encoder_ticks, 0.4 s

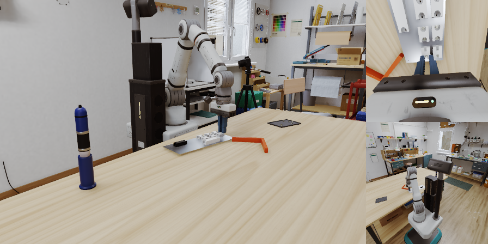R joints 112 21 111 0 48 80, -122 -446 794, 0 -1 -100, 21 98 -1, 11. Torso joints 306. Base. Camera -1168 -1083 1147, 75 62 -25, 64 -77 0
3323,2287,3310,2044,2591,2957,11,306,0,0,2048

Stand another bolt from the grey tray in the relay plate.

3320,2278,3303,2044,2607,2960,11,306,0,0,2048
